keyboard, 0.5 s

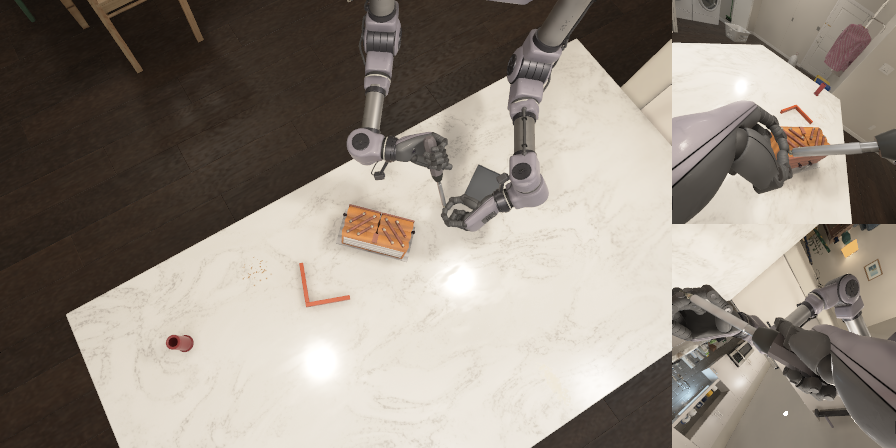R 265 996 432, 60 -33 -73, 79 14 59, 0, tips 65 96 78, 20 33 76, 5 29 63, -10 28 59, -27 39 71. L 285 1161 394, -77 49 41, 37 -19 91, 0, tips 16 -42 108, 21 -52 109, 5 -44 68, -12 -41 60, -27 -38 54. Base. Camera 1358, 0 96 29, 100 0 0

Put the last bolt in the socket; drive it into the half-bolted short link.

L> r3 w2 i2 q1 j3
